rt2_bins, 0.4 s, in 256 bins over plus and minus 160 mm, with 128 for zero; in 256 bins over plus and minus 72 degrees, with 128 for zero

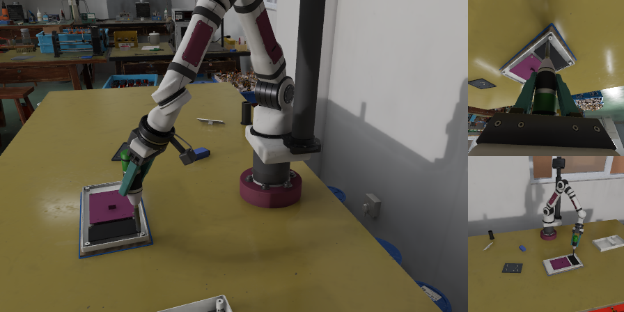R 361 135 898, 38 -31 -87, 63 78 0, 37. Camera 314 918 1303, -20 -89 -41, -97 22 0

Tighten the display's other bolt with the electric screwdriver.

0 127 128 127 128 128 128 255
